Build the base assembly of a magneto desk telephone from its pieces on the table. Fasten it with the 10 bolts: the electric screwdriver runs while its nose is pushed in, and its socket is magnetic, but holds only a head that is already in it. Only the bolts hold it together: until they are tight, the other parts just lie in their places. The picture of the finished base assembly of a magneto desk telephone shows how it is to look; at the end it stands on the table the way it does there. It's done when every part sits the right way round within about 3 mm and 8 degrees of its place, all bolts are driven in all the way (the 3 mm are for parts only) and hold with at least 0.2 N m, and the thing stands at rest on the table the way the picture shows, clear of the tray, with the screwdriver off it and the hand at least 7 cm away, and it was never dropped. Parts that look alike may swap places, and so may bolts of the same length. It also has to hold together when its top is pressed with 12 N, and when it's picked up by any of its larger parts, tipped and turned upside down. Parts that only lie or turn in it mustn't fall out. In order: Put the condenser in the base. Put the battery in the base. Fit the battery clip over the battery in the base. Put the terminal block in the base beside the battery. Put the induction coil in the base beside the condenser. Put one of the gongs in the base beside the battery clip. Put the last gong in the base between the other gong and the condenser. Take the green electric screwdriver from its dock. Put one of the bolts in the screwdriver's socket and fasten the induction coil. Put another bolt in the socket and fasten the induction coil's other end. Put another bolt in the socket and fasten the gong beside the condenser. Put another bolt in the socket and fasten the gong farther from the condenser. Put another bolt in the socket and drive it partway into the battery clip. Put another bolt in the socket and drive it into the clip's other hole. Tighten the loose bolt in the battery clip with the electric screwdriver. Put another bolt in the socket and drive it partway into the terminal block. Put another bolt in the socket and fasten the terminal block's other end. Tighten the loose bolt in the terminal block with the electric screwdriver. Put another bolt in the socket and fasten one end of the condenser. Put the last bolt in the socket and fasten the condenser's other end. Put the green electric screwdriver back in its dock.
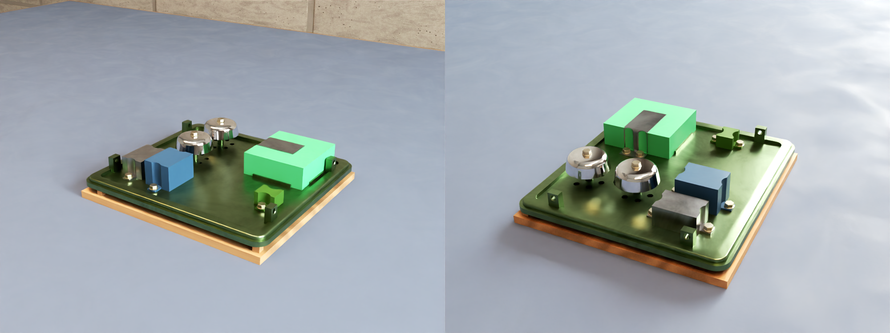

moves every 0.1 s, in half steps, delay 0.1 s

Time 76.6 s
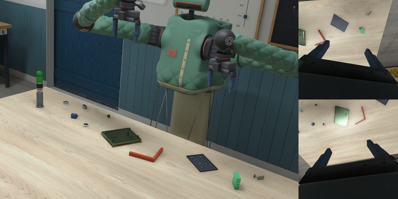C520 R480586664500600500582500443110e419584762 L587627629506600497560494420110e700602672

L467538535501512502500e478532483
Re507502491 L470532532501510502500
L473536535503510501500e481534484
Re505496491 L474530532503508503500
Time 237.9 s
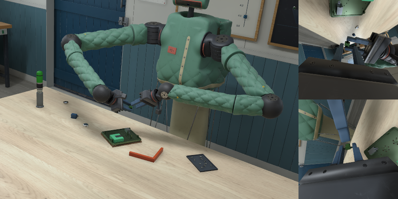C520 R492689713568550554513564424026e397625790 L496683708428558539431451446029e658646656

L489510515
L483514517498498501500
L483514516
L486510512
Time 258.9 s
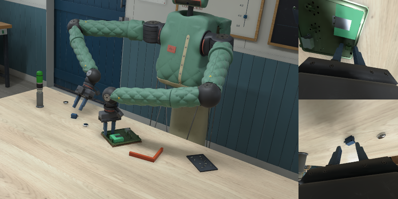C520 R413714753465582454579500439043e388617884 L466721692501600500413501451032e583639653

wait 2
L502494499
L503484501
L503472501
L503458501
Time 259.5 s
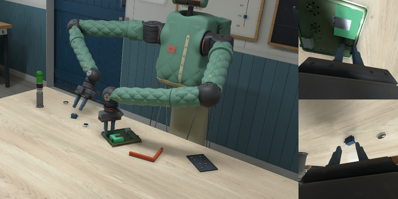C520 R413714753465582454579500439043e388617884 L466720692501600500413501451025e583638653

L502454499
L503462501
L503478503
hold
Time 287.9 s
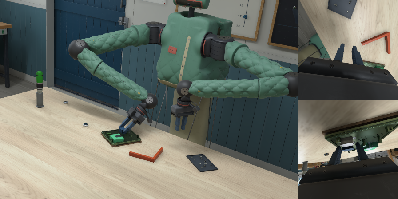C520 R483719704438570466548501412045e412627767 L557697673500600501413500451025e680618660

hold
hold
R502492506
R510486509
R518478512
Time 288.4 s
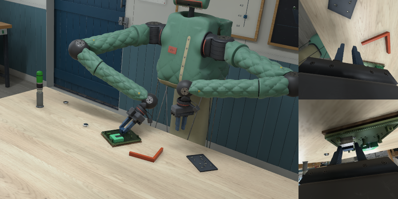C520 R483719705438570466548501412038e412627767 L557697673500600501413500451025e680618660

R526468516e509490486
R526468516
R518474512
R510486509
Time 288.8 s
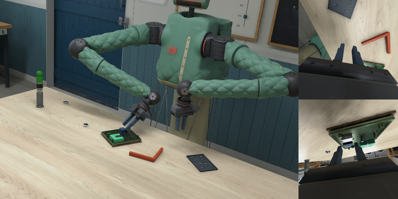C520 R487714707438570466548500412038e413625765 L557697673500600501413500451025e680618660

hold
hold
hold
hold
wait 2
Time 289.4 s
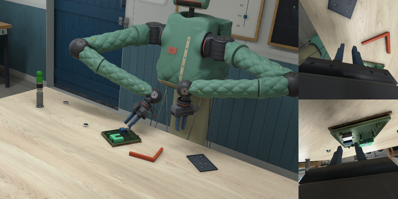C520 R489712708438570466548501412038e413625765 L557697673500600501413500451025e680618660

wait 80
R497496503502500499507
R487492505503498497500
R473488509508496493500
R448480516516492485500e450460563
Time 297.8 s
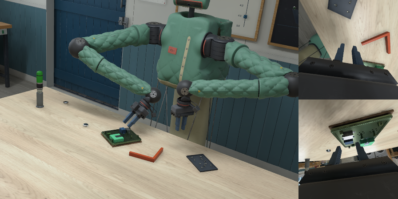C520 R487712708439572467549501413045e412624766 L557697673500600501413500451025e680618660

R427474523522488478500
R411474525526484474500e424442617
R405482527527482472500
R399484523529480469500e439456628
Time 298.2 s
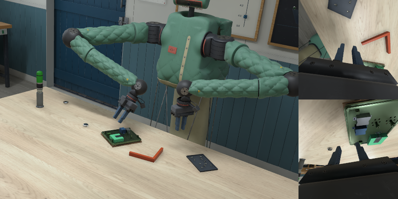C520 R472708712453585475558507419045e400615784 L556696673500600501413500451025e680618660

R396490526528480467500 Le495504498
R398496526526480468500
R399504528524480469500e470488603
R401506527522478468500 Le491502495
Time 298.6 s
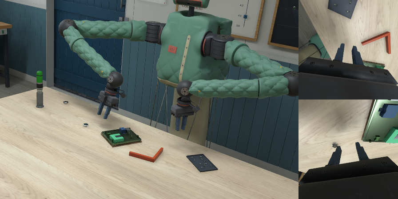C520 R451707717477596487571508430045e388607811 L557697673500600501413500451025e680618660

R404518530520480468500e484504573
R425538528516484474500
R448536515510488483500
R475544512
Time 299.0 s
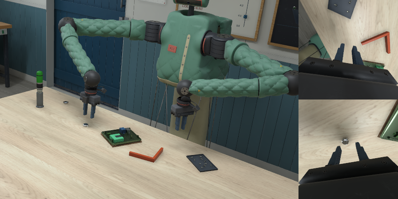C520 R434712722497600498580501440045e385607828 L556696673500600501413500451025e680617660

R491528506501498497500
R501512502
hold
R503498501
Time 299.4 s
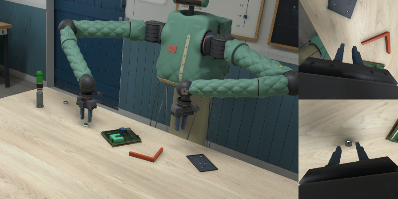C520 R431718723500600500581500441045e384610829 L556697673500600501413500451025e680617660

hold
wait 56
R499498503
R499502503
R501506502
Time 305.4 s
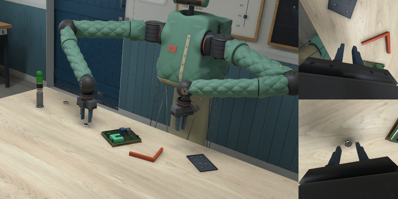C520 R431718723500600500581500441045e384611829 L556697673500600501413500451025e680617660

R500510500
R500510500
R498510501
R499508503
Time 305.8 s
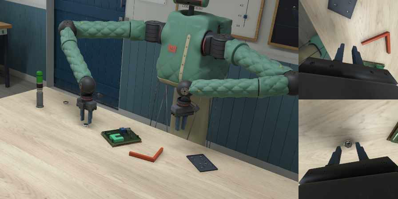C520 R431720722500600500581500441045e385612828 L556697673500600501413500451025e680617660

R499508503
R501510502
R501510502
R501510502
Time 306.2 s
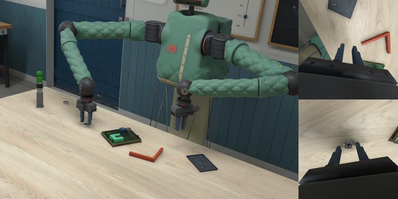C520 R431722722500600500581500441045e385613828 L556696673500600501413500451025e680617660

R501510502
R501510502
R501510502
R503510503
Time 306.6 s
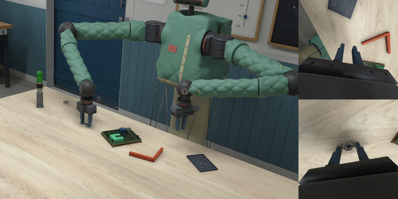C520 R431725722500600500581500441045e385614827 L556697673500600501413500451025e680617660

R503508503
R501498502
hold
hold
hold
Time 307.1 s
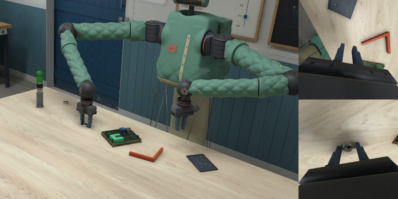C520 R431726722500600500581500441045e385615827 L556697673500600501413500451025e680617660

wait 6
R499498503500500500483
hold
hold
hold
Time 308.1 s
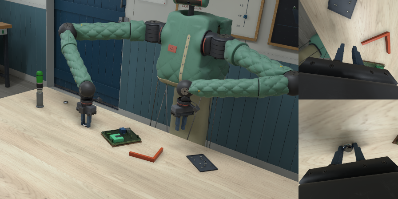C520 R431726722500600500581500441032e385615827 L557696673500600501413500451025e680617660

R501498502
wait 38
R501492502
R498480501
R507464497500494500500
R527450487500484500500
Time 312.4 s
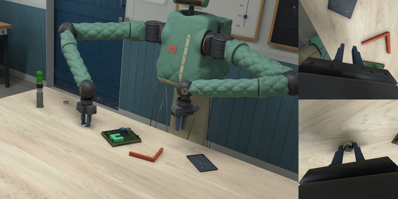C520 R431725722500600500581500441031e385615827 L556697673500600501413500451025e680617660

R552450475500474500500
R576468459500462500500e516488422
R590484451500456500500
R591486448500454500500
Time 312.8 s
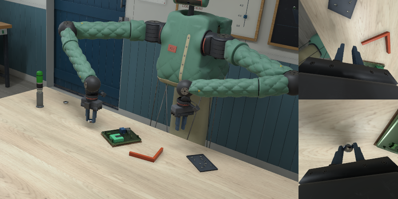C520 R441716717500600500590500457031e386611820 L557696673500600501413500451025e680617660

R593486452500454500500e530502404
R594480454500452500500 Le492510497
R598480454500452500500e540496400
R597486452499452498500 Le492510497
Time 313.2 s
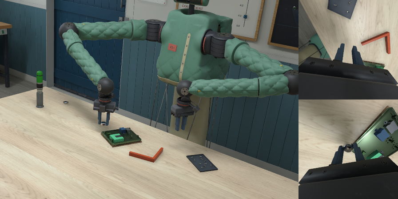C520 R460714706499600500599501488031e392610802 L556696672500600501413500451025e680616660

R595484451499452498500e546498404
R594494456500452500500
R589484453498454501500
R590490455499456498500e554506414
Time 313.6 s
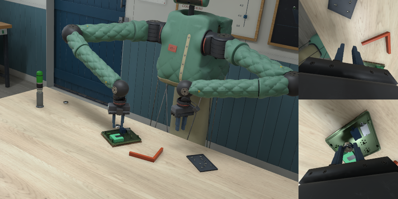C520 R479711696500600500597500522031e400609783 L557697673500600501413500451025e680617660

R572500465499464498500 Le491502495
R548520479500476500500
R522532491500488500500
R507534501
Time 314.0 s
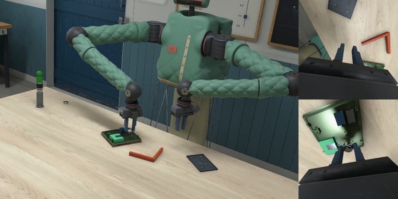C520 R495712688500600500588500547031e409610769 L557696673500600501413500451025e680617660

R499518503
R500508504
hold
hold
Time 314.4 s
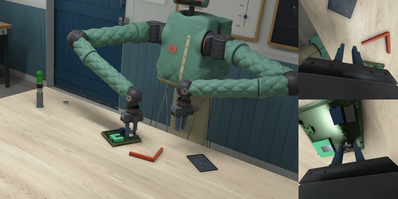C520 R495718688500600500588500548031e410614768 L556696673500600501413500451025e680617660

R501496502
hold
hold
hold
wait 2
